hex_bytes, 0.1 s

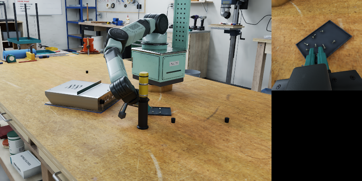R 52 430 1149, 46 61 64, 81 0 -58, 10. Camera 1217, 0 29 96, 100 -1 0

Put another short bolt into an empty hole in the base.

800801800800800800E43
